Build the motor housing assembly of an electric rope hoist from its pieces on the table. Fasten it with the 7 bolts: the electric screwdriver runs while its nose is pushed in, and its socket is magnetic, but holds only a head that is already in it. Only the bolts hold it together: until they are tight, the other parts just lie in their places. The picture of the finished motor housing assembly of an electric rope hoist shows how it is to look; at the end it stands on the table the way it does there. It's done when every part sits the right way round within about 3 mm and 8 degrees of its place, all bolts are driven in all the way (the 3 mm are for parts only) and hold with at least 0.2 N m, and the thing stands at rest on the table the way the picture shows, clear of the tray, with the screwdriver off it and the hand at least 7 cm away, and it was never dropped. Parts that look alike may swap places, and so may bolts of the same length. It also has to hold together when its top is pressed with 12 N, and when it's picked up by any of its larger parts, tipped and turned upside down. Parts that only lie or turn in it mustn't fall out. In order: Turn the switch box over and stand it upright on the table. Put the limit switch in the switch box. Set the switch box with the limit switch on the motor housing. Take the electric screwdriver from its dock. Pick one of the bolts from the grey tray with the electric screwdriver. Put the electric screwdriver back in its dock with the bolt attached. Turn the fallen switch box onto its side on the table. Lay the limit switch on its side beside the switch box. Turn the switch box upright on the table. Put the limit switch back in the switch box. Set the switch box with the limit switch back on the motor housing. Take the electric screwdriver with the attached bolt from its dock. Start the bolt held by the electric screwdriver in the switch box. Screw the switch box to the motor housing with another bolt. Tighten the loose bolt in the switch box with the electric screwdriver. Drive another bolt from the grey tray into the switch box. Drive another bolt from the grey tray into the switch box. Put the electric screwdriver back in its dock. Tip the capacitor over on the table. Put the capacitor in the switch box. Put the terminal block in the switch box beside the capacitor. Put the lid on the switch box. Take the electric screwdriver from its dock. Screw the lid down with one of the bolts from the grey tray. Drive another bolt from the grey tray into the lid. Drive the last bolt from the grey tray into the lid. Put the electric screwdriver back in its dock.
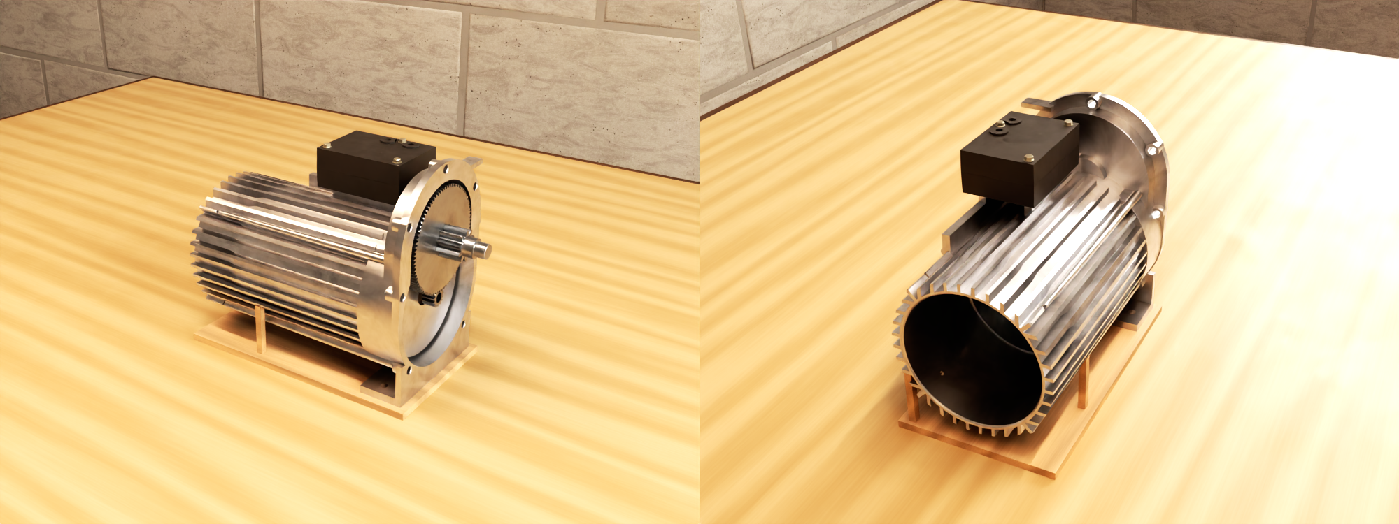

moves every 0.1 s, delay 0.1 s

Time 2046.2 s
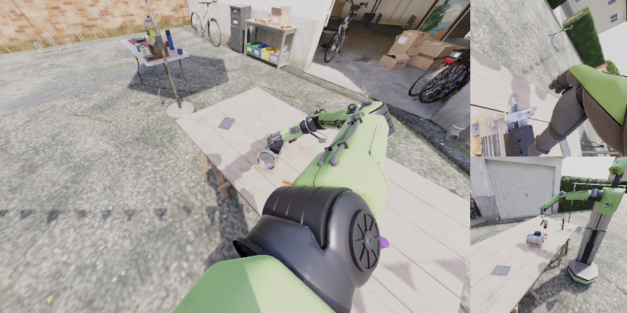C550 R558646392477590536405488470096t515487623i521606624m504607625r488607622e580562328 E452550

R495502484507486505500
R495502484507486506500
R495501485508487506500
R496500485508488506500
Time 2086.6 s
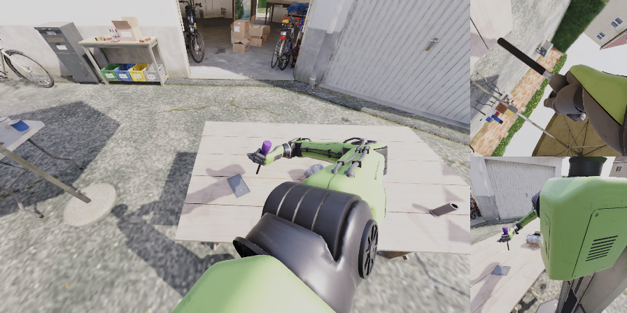C550 R518638371412506548453509412000t520561619i516566625m506540573r490535566e585582316 E452550

R499499499
B500500500
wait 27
R500500500
R498505502500504499500
R495512505501508499500
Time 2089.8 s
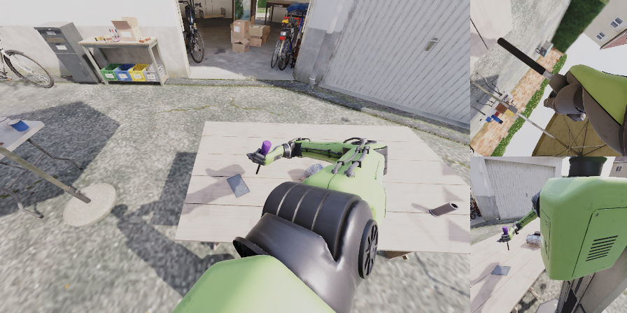C550 R518638371412506548453509412000t520561619i516566625m506540573r490535566e585582316 E452550

R491520508502513499500r500502495
R489525510502517499500
R489527510501518498500
R489528508500517497500
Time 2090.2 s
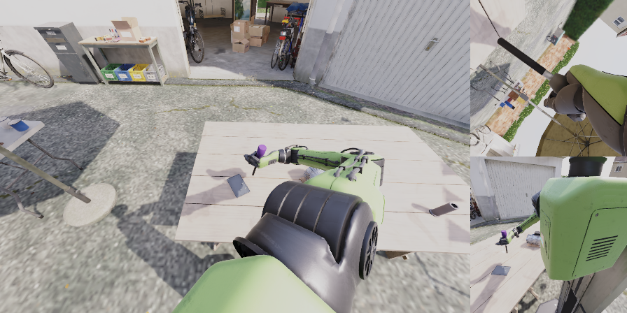C550 R515646375423505563438511423000t520561619i516566625m506540573r491535566e584590311 E452550

R488528507499517497500
R487527507499517496500
R486526506498516496500
R486525504496515496500
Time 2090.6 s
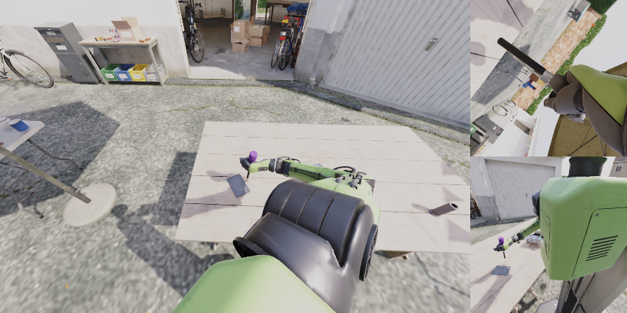C550 R511658379442507581420514441000t520561619i516566625m506540573r491535566e581602304 E452550

R488521501496513497500
R491515500497509497500
R496507499
R499501499
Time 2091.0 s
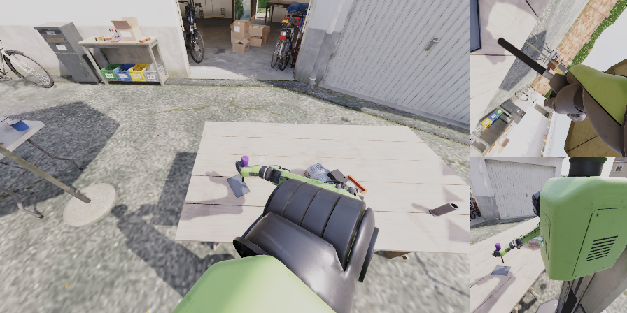C550 R506668381459513590411516457000t520561619i516566625m506540573r491535566e576611298 E452550

R500499499499500500500
R500499499
hold
R500501499499500500500
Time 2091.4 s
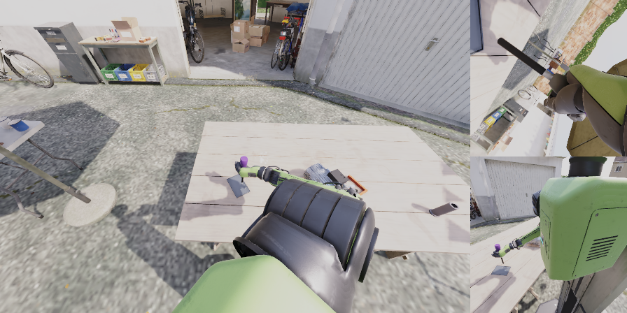C550 R506669381460513591411516458000t520561619i516566625m506540573r491535566e576611298 E452550

R500507499e500508500
R500516500e501517501
R500523500e501524501
R500526501e501527501
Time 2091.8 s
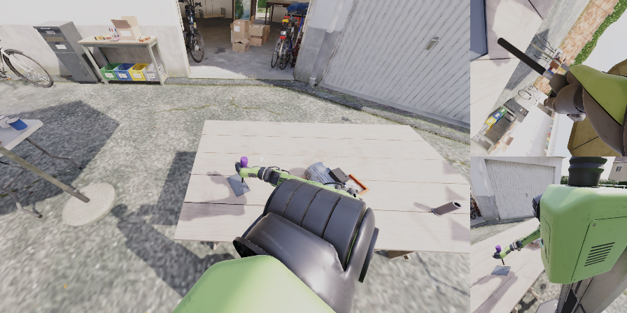C550 R506669381460513591411516458000t520561619i516566625m506540573r491535566e576610298 E452550

R499527500e501528501
R499525500e502526502
R499520500e504522503
R499513500e504515504
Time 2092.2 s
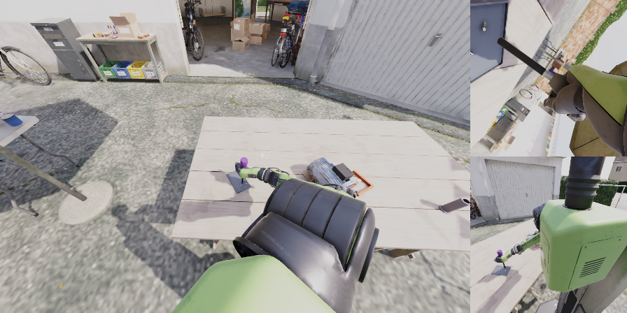C550 R506670381461513591410516459000t520561619i516566625m506540573r491535566e575611297 E452550

hold
Rt499518489
hold
hold
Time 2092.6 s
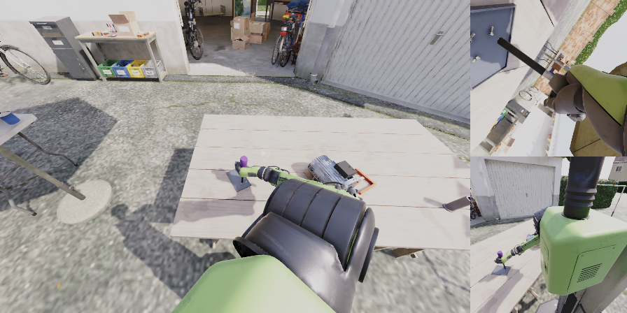C550 R506669381460513591411516458000t520561619i516566625m506540573r491535566e576611298 E452550

hold
hold
hold
hold
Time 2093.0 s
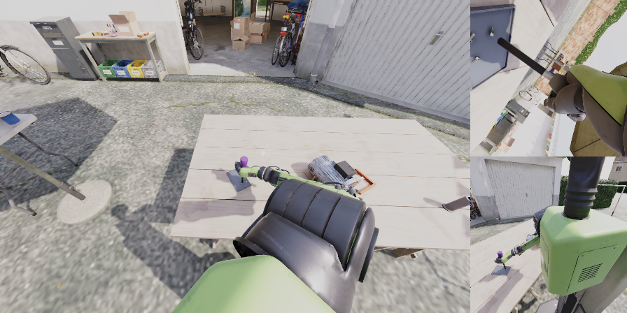C550 R506669381460513591411516458000t520561619i516566625m506540573r491535566e576611298 E452550

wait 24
Ri506466483
hold
hold
Rr500502495
hold
hold
hold
hold
hold
hold
hold
hold
hold
hold
hold
hold
hold
hold
hold
Rt499518489
hold
hold
hold
Rt498518489
hold
R499500500499501500500
R493505501499504499500
R488509501499506499500
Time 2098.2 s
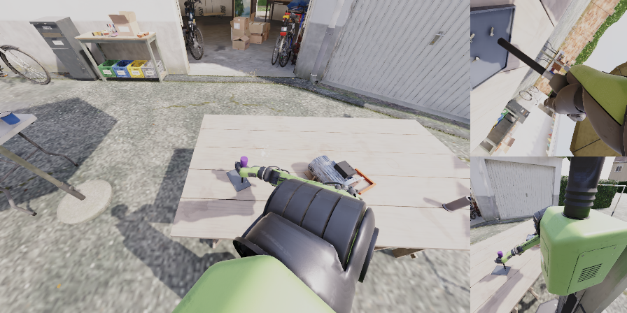C550 R506669381460514591410516459000t519561619i515566625m506540573r491535566e576612297 E452550

R490506500499504499500
hold
R500499500499500500500
R501499500
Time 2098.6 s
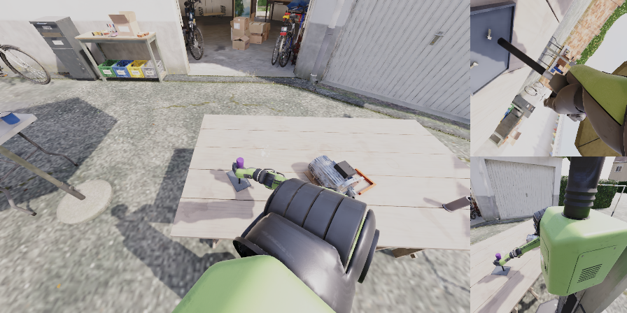C550 R503672381466514593408517464000t519561619i515566625m506540573r491535566e573615295 E452550

hold
R500499499
hold
hold
